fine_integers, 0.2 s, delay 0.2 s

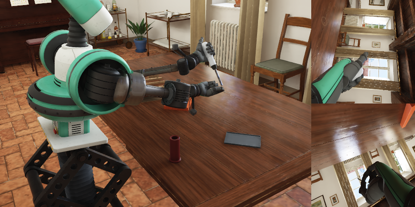R 732 -7 148, 81 -55 23, 58 65 -49, 0, tips 18 41 106, 19 53 107, 7 45 63, -10 43 56, -22 41 51. L 756 104 358, 73 -34 59, -61 -71 35, 0, tips 69 -94 79, 21 -34 76, 5 -28 65, -11 -27 61, -26 -30 66. Base. Camera -230 -1033 706, 44 79 -41, 86 -50 -4
73201,-739,14800,477,14053,-9421,0,1778,4115,10581,1921,5334,10749,652,4456,6324,-986,4331,5644,-2209,4134,5126,75601,10421,35833,11607,57,20519,0,6919,-9363,7879,2103,-3411,7593,532,-2836,6459,-1057,-2670,6076,-2624,-3021,6644,0,0,0

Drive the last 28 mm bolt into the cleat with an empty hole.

73163,-903,15197,479,14055,-9416,0,1979,5515,9681,2208,3834,9638,650,4459,6318,-996,4320,5656,-2153,4155,5209,75606,10425,35937,11631,81,20499,0,6444,-9537,8049,2122,-3445,7036,512,-3092,5940,-1099,-2813,5685,-2661,-3183,6279,2,-12,0
